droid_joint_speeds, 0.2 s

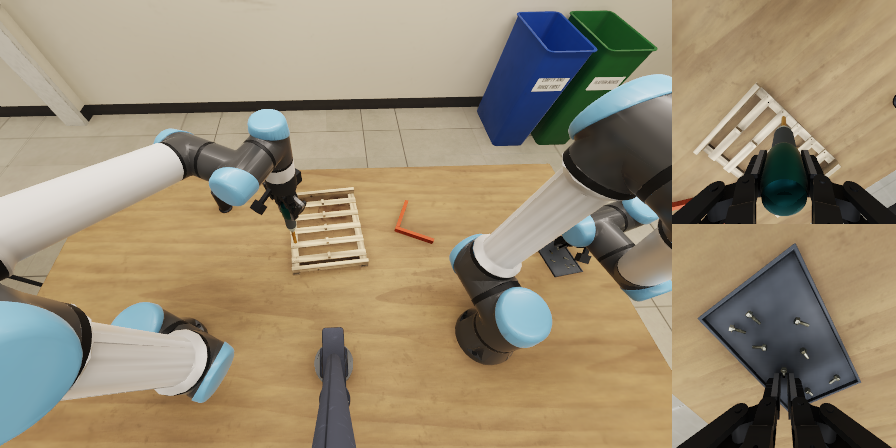R joints -75 8 140 155 81 -51, 328 -754 30, 19 -7 -98, 40 92 1, 7. L joints 27 -7 118 111 90 -13, 369 115 203, -1 1 -100, 64 77 0, 37. Camera -91 -2 850, 53 -2 -85, -3 -100 0

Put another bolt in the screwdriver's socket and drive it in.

[0.00, 0.00, 0.00, 0.00, 0.00, 0.00, 0.90, 0.00, 0.00, 0.01, 0.01, 0.00, 0.00, 0.68]
